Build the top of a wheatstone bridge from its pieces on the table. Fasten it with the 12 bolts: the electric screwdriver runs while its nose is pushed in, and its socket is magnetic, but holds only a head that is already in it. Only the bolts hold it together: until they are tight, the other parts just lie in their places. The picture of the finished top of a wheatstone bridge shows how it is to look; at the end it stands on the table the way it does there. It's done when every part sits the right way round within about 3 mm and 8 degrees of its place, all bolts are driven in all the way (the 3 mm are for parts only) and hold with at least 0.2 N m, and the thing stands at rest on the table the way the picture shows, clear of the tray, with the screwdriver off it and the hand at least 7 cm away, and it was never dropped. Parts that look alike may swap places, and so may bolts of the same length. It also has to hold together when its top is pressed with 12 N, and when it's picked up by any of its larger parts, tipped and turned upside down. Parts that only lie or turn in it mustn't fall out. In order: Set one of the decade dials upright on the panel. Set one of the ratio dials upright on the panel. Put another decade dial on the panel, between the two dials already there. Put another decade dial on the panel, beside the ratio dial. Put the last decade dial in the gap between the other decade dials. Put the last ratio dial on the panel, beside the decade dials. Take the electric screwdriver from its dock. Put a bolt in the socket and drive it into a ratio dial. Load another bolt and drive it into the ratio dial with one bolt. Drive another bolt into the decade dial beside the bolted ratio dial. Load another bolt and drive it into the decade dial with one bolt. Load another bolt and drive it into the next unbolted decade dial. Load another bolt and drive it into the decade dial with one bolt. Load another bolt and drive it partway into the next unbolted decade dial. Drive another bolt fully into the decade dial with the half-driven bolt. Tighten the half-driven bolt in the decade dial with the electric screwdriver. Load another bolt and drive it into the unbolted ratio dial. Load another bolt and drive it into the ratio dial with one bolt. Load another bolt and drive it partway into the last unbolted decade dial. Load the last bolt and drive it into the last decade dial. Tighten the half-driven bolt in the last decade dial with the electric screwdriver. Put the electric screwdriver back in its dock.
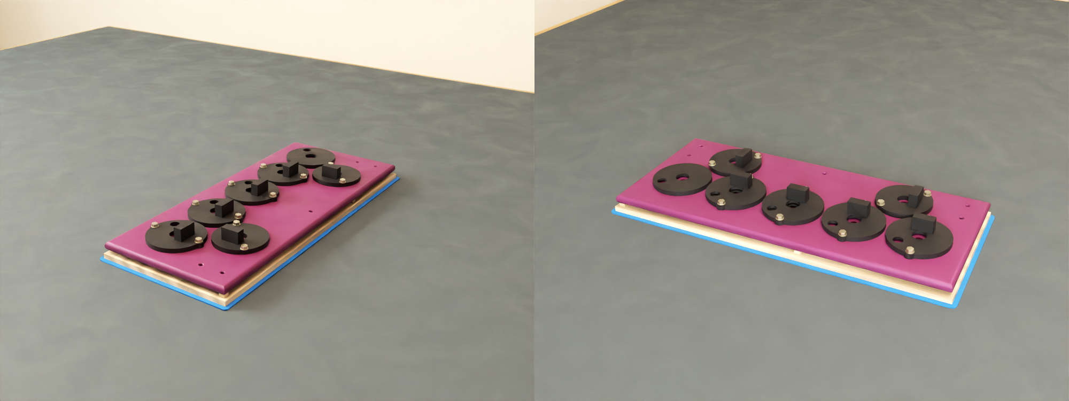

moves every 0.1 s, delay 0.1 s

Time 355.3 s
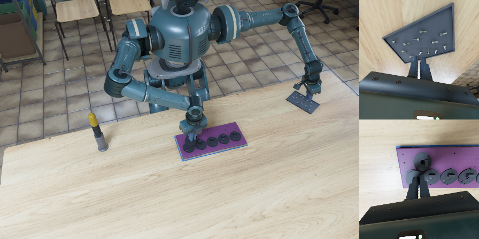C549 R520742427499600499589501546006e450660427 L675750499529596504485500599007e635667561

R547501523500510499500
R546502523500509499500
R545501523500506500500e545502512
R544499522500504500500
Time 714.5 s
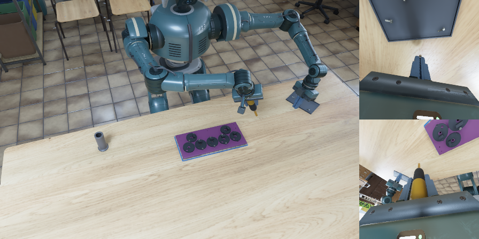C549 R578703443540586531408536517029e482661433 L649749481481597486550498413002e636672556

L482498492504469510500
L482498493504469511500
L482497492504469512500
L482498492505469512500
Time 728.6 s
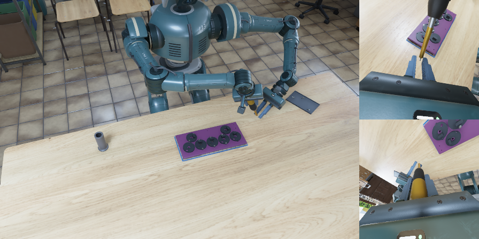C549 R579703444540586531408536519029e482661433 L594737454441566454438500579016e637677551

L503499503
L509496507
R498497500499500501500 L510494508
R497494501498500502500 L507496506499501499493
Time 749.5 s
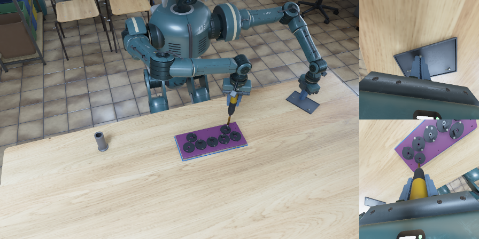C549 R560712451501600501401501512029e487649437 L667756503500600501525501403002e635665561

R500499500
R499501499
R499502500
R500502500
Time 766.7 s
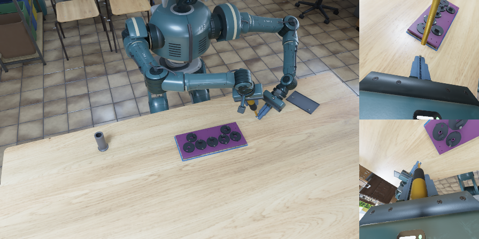C549 R579703444540586531409536518029e482661433 L597744457440565454439500579002e636678552

L498494498
L497490496
L495487495
L494487496
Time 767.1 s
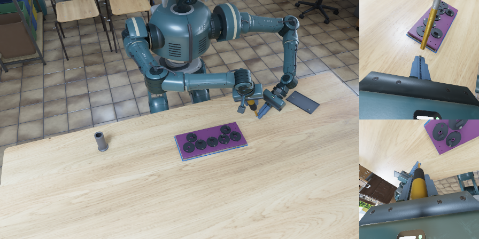C549 R579703444540586531409536518029e482661433 L596741456440565454439500579002e637678552

L496491497
L499493498
L500495499
R500499500502503501500 L499497500
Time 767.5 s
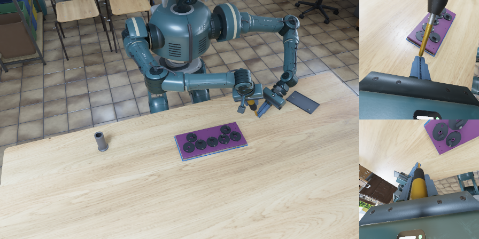C549 R579703444540586531409536518029e482661433 L595737455440566454439500579002e637677551

R499500500506511504500
R500501500508517506500 L499499499
R500501501508519506500 L500499498
R500500501508519506500 L499499498
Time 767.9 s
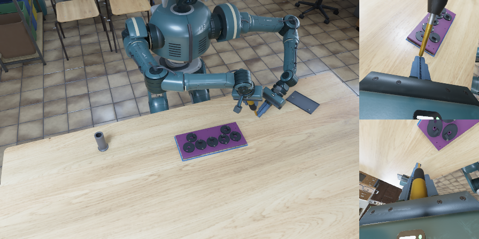C549 R578703443540586531412528537029e482660433 L595737455440566454439500579002e637677551

R500500500509519507500
R500500500508515505500
R501501501504508502500
L499498500
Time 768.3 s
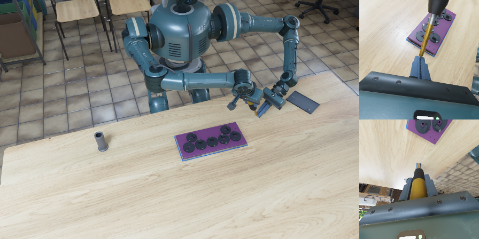C549 R578703444541586531422515561029e482659432 L595737455440566454439500579002e637677551

hold
L499498499
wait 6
L499499500
L499500500
hold
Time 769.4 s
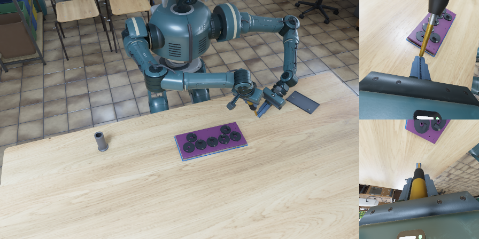C549 R578703444541586531423515562029e482659433 L595737455440566454439500579002e637677551

R500500500 L499499500
R500500500497494498500 L498498500
R501500501493486495500
R501500501491481493500 L499499499
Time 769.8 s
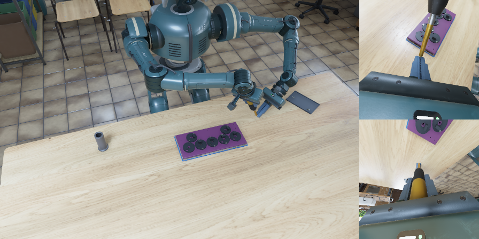C549 R578703444540586531419518556029e482659432 L594737455440566454439500579002e637677551

R500500501491480493500 L500499498
R500500501492480493500
R500500501492480493500 L500499501
R500500501497491497500
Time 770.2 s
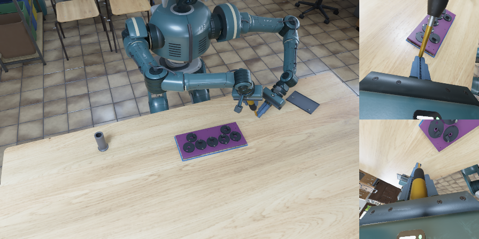C549 R578703443540586530409533527029e482661432 L594737455440565454439500579001e637677551

R500500501505509503500
R500501501510520507500
R500500501511524508500e500493501
R500500501511524508500 Le500500500
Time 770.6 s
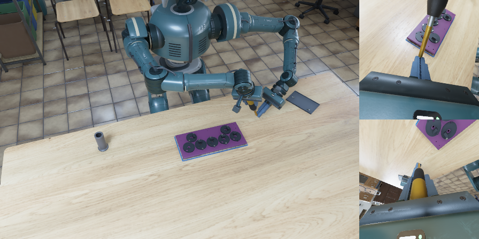C549 R578703444541586531413526542029e482661432 L594737455440566454439500579002e637677551

R500499501511523508500
R500499500508517506500
R500501501504507503500 L499500499
hold
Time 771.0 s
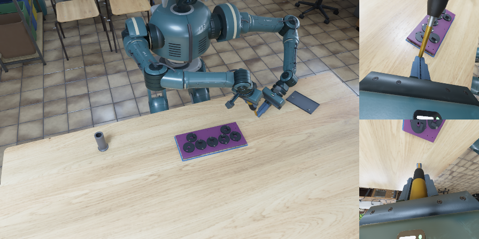C549 R578703444541586530428511568029e482657433 L594737455440566454439500579001e637677551

R500500501500500500500
hold
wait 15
L499499500499500500514
hold
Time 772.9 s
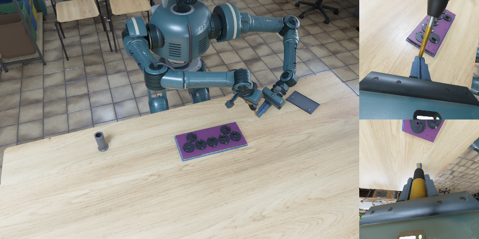C549 R578703444541586530428510569029e482657433 L594737455440566454439500579002e637677551

hold
L500499499
hold
hold
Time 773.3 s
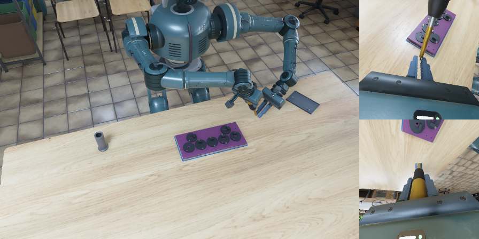C549 R578703444540586530428510568029e482657433 L594736455441565453439500579014e637677551

L502499502
L507496506
R498497499499499500500 L510494507
R496493499497497501500 L507495506
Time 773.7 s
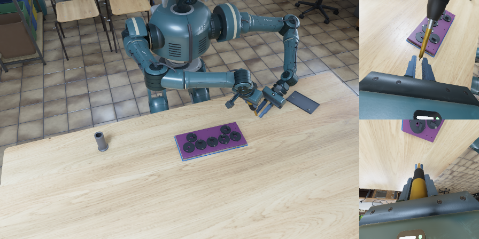C549 R578703444541586530428510568029e482657433 L595735455440565453439501579016e637676552

R492491498494493503500 L507498506498504497493
R485491497490488505500 L509499508495509493500
R477493496486485507500 L513500510491515489500
R470497495485482509500 L515501513487522484500
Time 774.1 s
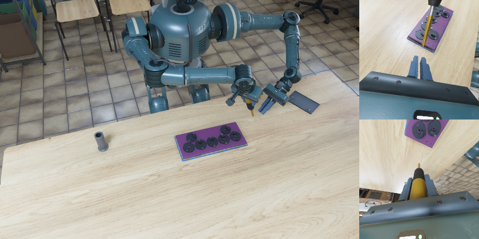C549 R575701443534591526420513559029e482653433 L599734458441566455444506583007e636673555

R468501495485480510500 L515503515485527481500
R469505496486479511500 L516504516484530480500
R472509496488481511500 L517504516483532480500
R479513497491485510500 L516504515483534481500
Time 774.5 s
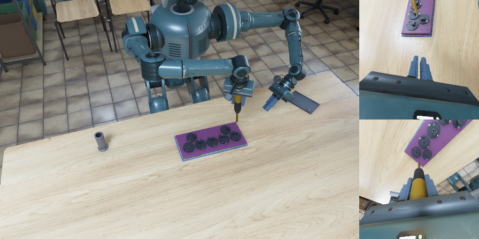C549 R561701441514598511405510530029e479647434 L606735465443573462485536592007e636670557

R486513498493489507500 L515504514484535482500
R494512500496493504500 L516505514484535483500
R498508500 L516504515484535483500
L516504515485536484500
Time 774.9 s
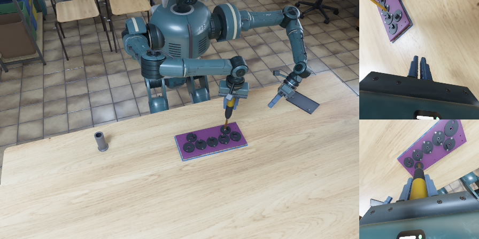C549 R555707440502600501401502512029e480646434 L613737471446579471542555573007e636668558

R500500500500500500500 L516504514486537486500
L517504514486537487500
L517504514486537487500
L517504515487539488500
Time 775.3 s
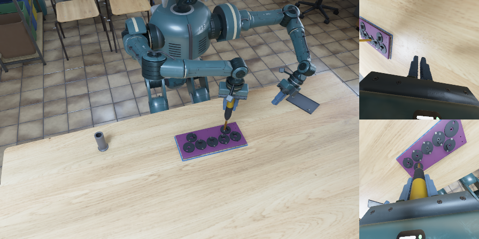C549 R555708440501600501401501511029e480647434 L620738478451585481582552524007e636667559

L517504515488539489500
L517505514488539491500
L517505514488540492500
L517504515489540492500
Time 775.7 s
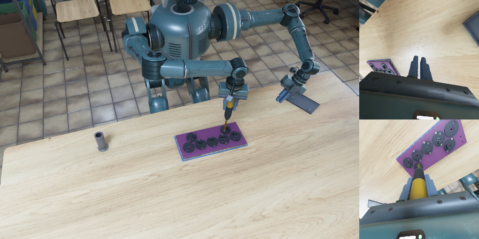C549 R555708440501600501401501511029e480647434 L627740484457590491586537464007e636667559

L518503515490540493500
L518503515491541494500
L517504515491541496500
L517505515492541497500
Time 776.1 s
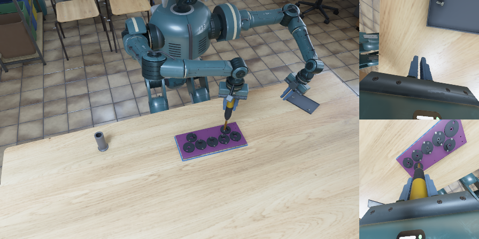C549 R555708440501600501401501512029e480647434 L635742491464593501550520416007e636667559

L517506515493541497500
L517505515493542498500
L516505515494541500500
L516506514495540501500
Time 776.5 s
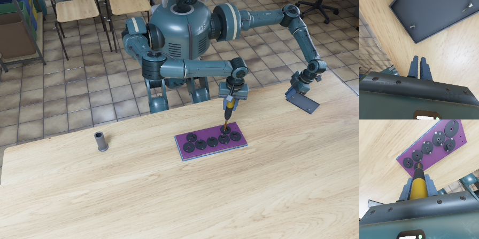C549 R555708440501600501401501512029e480647434 L643744498471595510491508401007e636667559

L516507513496536501500
L516507513497528501500
L514507513498519501500
L513507512499510500500
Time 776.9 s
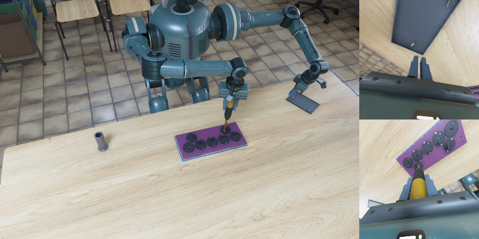C549 R555708440501600501401501512029e480647434 L651747503477595518442501419007e636668558

L511506509499504500500
L507504505
L504502502
L502501501
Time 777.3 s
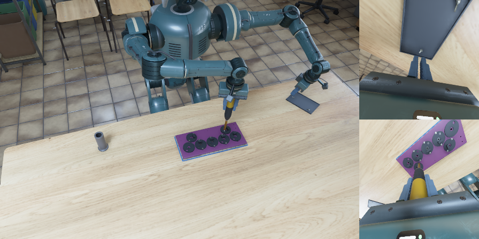C549 R555708440501600501401501512029e480647434 L655750507478596519434500425007e636668558

hold
hold
hold
hold
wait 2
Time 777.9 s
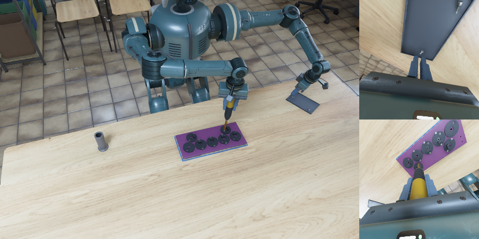C549 R555708440501600501401501512029e480647434 L656750507478596519434500425007e636668558

hold
hold
hold
hold
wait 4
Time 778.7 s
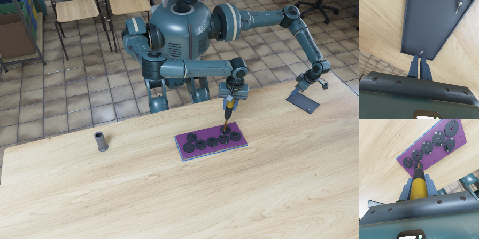C549 R555708440501600501401501512029e480647434 L656750507478596519434500425007e636668558

hold
hold
hold
hold
hold
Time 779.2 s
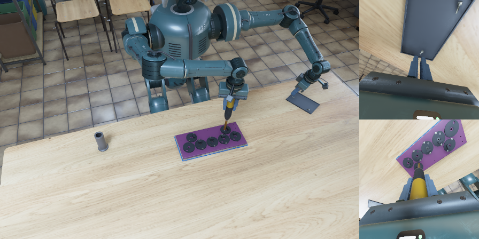C549 R555708440501600501401501512029e480647434 L656750507478596519434500425007e636668558

hold
hold
hold
hold
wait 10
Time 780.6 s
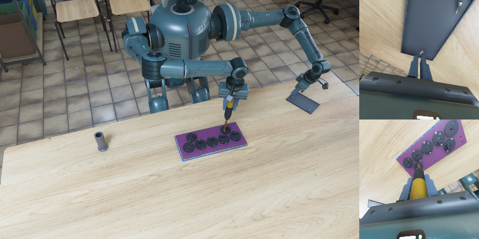C549 R555708440501600501401501512029e480647434 L656750507478596519434500425007e636668558

hold
hold
hold
hold
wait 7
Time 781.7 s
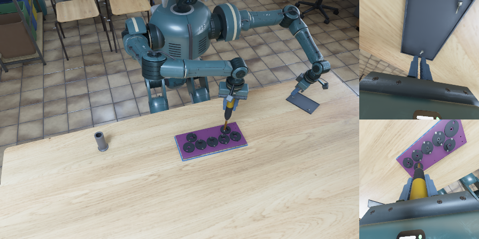C549 R555708440501600501401501512029e480647434 L656750507478596519434500425007e636668558

hold
hold
hold
hold
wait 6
